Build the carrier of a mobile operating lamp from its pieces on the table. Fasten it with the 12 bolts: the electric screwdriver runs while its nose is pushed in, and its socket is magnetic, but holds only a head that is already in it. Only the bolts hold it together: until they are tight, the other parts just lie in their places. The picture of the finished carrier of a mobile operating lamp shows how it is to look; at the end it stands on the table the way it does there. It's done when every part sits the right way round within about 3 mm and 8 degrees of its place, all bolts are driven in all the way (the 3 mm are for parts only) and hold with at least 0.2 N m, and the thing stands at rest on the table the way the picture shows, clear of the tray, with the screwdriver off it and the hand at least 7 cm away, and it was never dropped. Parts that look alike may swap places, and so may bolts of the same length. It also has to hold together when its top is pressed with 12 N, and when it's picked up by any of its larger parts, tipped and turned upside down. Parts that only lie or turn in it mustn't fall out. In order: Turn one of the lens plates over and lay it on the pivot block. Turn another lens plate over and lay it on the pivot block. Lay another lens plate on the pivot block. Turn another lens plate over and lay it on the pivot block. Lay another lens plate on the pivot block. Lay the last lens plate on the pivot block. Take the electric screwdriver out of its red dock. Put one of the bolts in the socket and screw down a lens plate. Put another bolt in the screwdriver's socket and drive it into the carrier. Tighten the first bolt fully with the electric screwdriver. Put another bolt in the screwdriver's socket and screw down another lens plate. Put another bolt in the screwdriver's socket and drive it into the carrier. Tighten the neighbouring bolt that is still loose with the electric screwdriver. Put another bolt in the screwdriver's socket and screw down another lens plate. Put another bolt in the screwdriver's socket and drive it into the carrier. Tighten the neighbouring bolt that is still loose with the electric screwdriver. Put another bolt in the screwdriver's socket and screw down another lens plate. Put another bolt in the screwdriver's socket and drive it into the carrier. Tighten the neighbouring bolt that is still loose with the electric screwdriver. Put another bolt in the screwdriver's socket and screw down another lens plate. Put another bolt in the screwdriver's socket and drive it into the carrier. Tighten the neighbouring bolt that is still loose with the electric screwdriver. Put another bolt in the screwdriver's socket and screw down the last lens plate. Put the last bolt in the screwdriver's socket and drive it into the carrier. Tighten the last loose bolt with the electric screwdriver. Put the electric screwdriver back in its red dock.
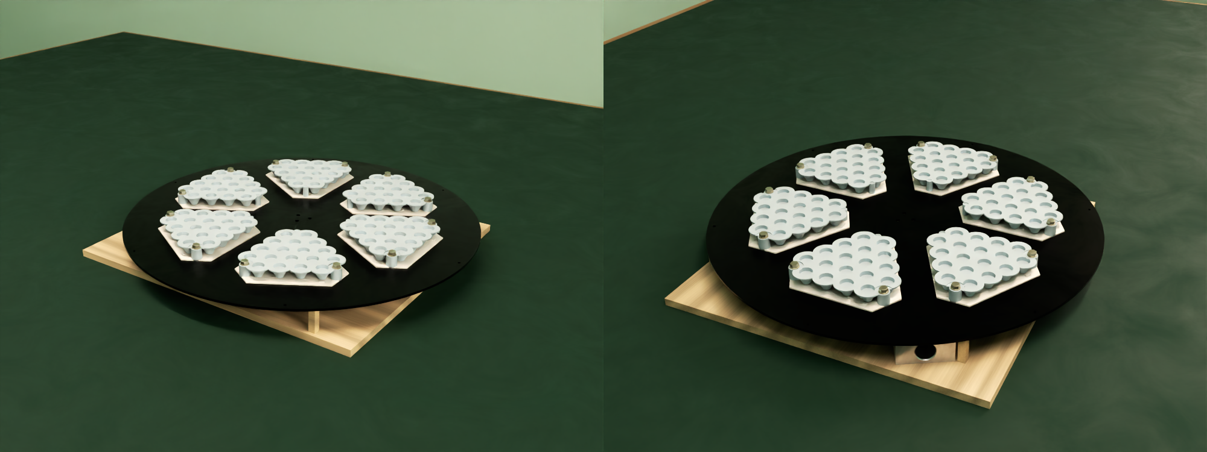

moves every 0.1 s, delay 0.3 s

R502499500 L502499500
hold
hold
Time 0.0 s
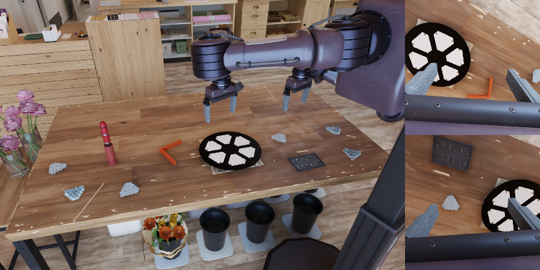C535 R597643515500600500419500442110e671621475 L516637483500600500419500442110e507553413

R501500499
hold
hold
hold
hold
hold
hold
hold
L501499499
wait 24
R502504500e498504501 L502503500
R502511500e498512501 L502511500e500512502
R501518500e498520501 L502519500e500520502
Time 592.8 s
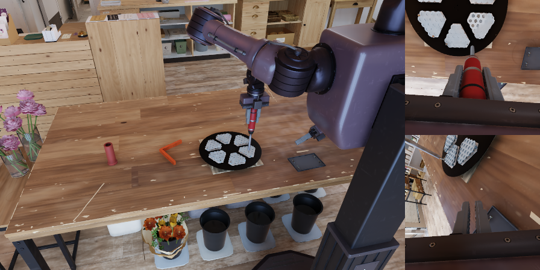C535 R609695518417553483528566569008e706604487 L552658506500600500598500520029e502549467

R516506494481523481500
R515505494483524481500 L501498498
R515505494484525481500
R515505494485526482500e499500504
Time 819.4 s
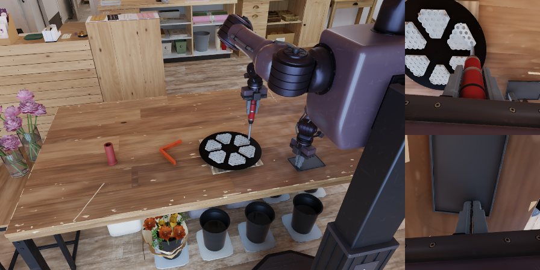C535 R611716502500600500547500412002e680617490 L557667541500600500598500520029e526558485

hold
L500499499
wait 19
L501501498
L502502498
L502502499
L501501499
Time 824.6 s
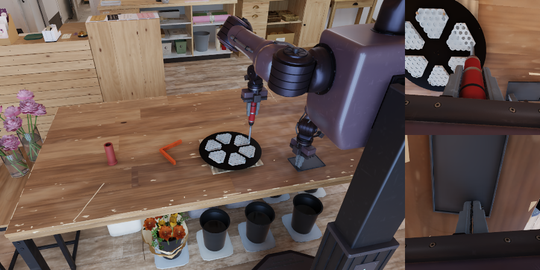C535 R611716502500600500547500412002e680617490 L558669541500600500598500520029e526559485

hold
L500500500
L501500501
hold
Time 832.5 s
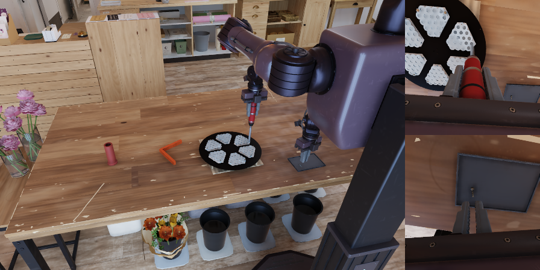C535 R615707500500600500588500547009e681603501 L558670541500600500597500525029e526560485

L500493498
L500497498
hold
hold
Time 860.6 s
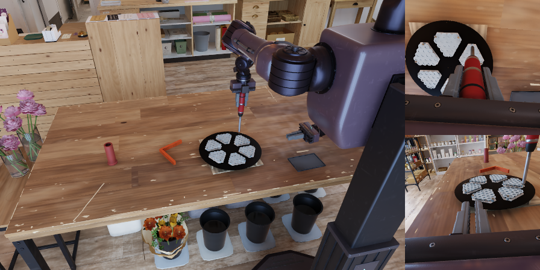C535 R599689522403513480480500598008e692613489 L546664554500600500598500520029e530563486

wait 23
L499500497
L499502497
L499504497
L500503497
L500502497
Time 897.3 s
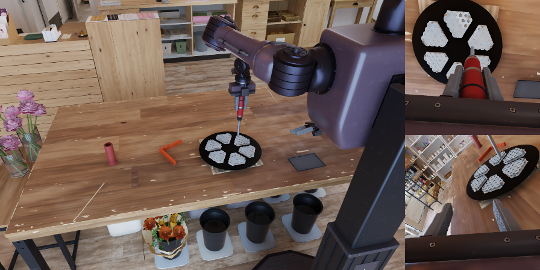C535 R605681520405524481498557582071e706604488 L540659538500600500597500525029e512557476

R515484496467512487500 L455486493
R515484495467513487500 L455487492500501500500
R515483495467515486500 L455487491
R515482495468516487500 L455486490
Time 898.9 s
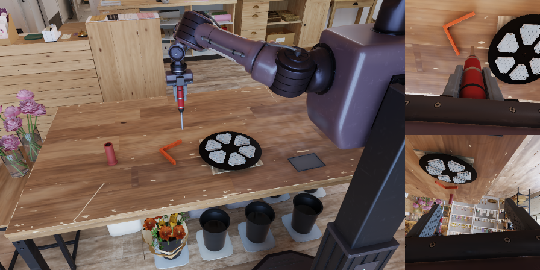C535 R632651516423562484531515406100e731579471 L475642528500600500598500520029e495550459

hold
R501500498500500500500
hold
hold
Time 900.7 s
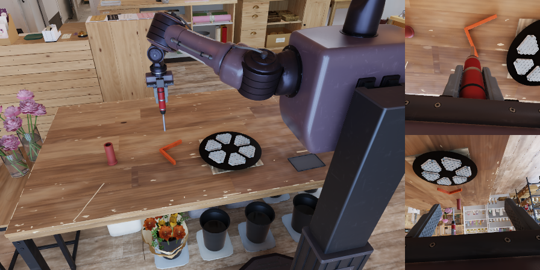C535 R611649511425564484521500402100e708578466 L451642523500600500598500520029e472550454

B501559500
B501556499
B500552499
B500547499
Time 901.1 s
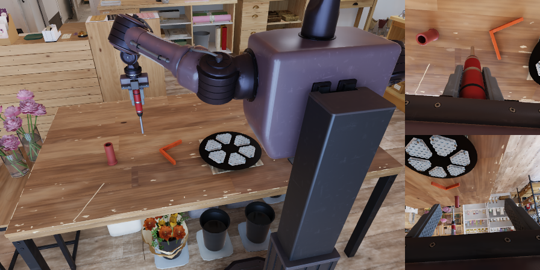C535 R589649507425564484521500402100e683578460 L429642519500600500598500520029e446550449

B500541500
B500534500
B500526500
B500517500
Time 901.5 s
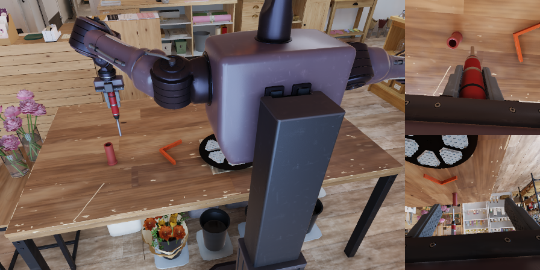C535 R562649501425564484520500402100e660578455 L402643514500600500598500520029e423550445

B500508500
hold
hold
hold
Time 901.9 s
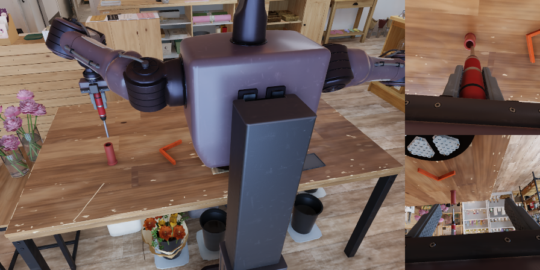C535 R551649499425564484520500402100e648578453 L391642512500600500598500520029e411550442

hold
hold
hold
hold
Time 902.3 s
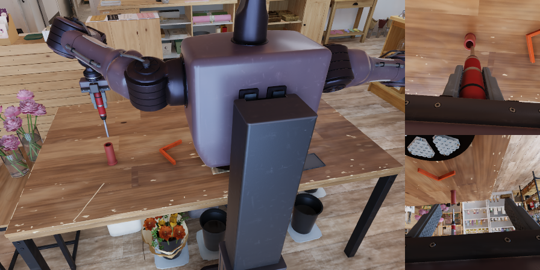C535 R551649499425564484520500402100e647578452 L391642512500600500598500520029e411550442

hold
hold
hold
hold
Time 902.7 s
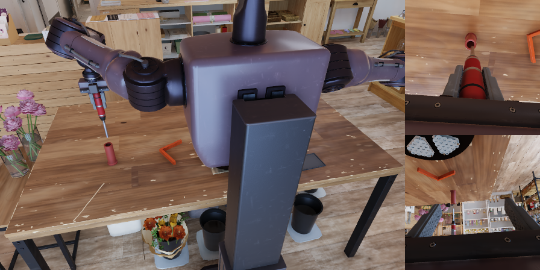C535 R550649499425564484520500402100e647578453 L390642511500600500598500520029e410550442

hold
hold
hold
hold
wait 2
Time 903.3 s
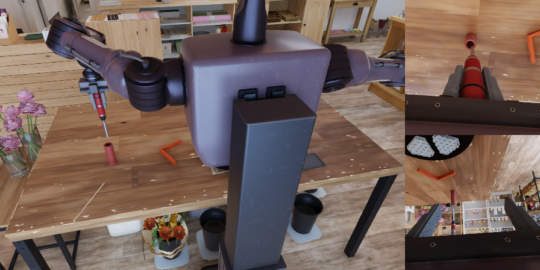C535 R550649499425564484520500402100e647578453 L391642512500600500598500520029e410550442

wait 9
L499504497
L497513495
L497521494e498517502
L499526495
L500528498
L500528500e505523509
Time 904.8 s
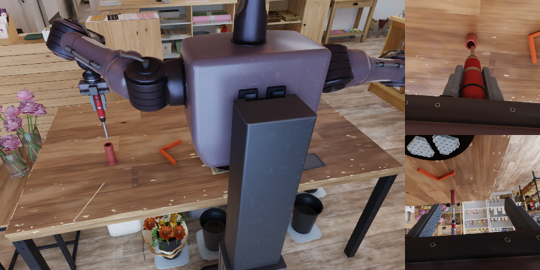C535 R550649499425564484520500402100e647578453 L390645511500600500598500520029e410552442

L500528500
L501528499
L501526499
L501526498
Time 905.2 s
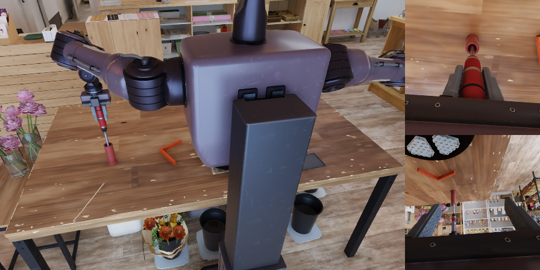C535 R550649499425564484520500402100e647578453 L389656510500600499598500520029e410560444

L501522498
L501516497
L502510497
L502506498
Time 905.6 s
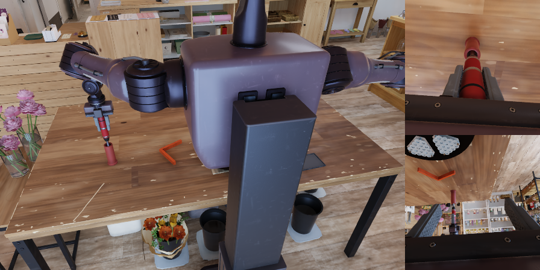C535 R550649499425564484520500402100e647579452 L389671511500600499598500520029e412568447

L502503498
L501501498
L501501497
L501502497500500500531
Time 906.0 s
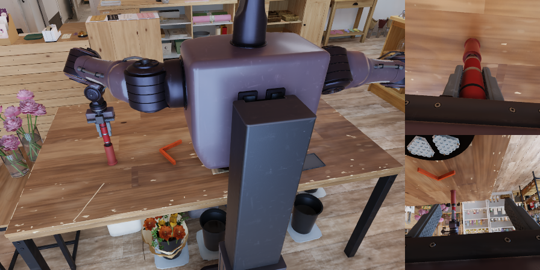C535 R550649499425564484520500402100e647579452 L389678510500600500598500520029e413572448

hold
hold
hold
hold
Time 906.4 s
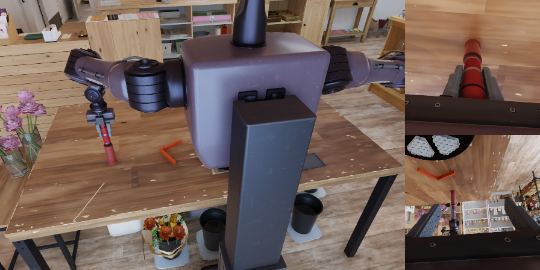C535 R550649499425564484520500402100e647579452 L389678511499600500598501520029e413573447

hold
hold
hold
hold
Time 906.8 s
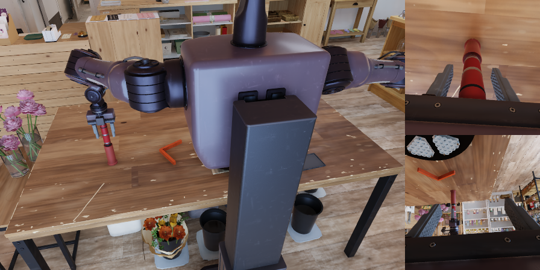C535 R550649499425564484520500402100e647579452 L389679510499600500598500520059e414573448

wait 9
L500498499
L501491499
L501482499
L500474498
L500471498
L500471498
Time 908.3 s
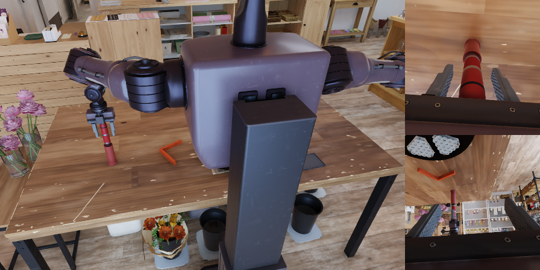C535 R550649499425564484520500402100e647579452 L389676510499600500598501520060e413572447

L501473498
L501473497
L500473497
L501471498
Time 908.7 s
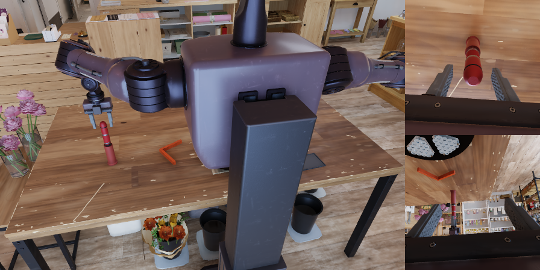C535 R550649499425564484520500402100e647579452 L389664510499600500598500520060e410565444

L502469499
L502471500
L502478499
L502487499
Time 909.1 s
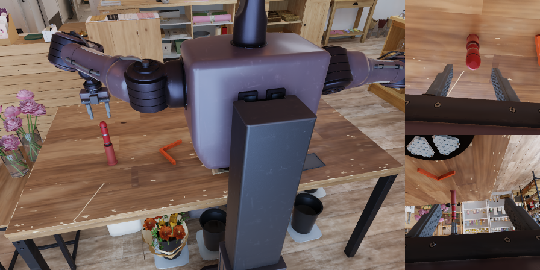C535 R550649499425564484520500402100e647579452 L389652510499600500598500520060e409559441

hold
hold
L500500498
hold
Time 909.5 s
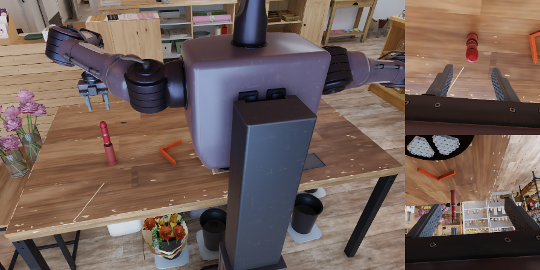C535 R550649499425564484520500402100e647579452 L390644510500600500598500520060e408555440

hold
hold
hold
hold
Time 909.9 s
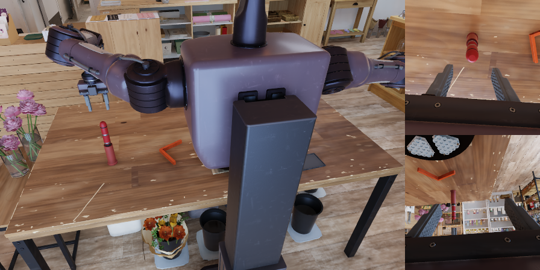C535 R550649499425564484520500402100e647579452 L389644510500600500598500520060e409555440

hold
hold
hold
hold
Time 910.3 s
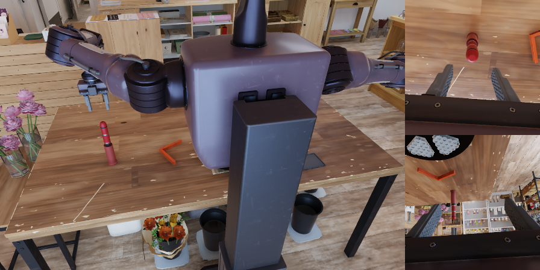C535 R550649499425564484520500402100e647579452 L389644510500600500598500520060e409555440

done
